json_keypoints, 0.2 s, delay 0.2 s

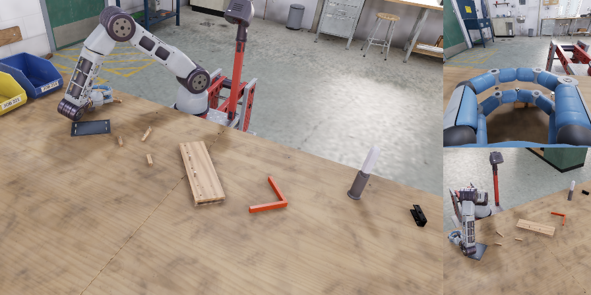R 540 -331 45, -97 -18 -14, -18 98 -1, 0, tips 18 -6 130, 18 5 129, -18 6 130, -18 -7 130. Base. Camera 1561 660 764, -75 -29 -59, -42 90 9
{"arm": {"points": [657.1, -309.2, 61.4, 542.0, -340.6, 44.9, 538.4, -320.9, 44.7], "thumb": [18.4, -6.3, 129.6], "index": [18.4, 5.3, 129.4], "middle": [-18.4, 6.3, 130.2], "ring": [-18.4, -6.9, 130.2]}, "base": [0.0, 0.0, 0.000]}

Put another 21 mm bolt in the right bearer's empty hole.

{"arm": {"points": [657.1, -309.2, 58.4, 542.0, -340.6, 41.9, 538.4, -320.9, 41.7], "thumb": [18.4, -3.1, 127.8], "index": [18.4, -0.8, 125.8], "middle": [-18.4, -1.0, 125.8], "ring": [-18.4, 0.1, 126.1]}}
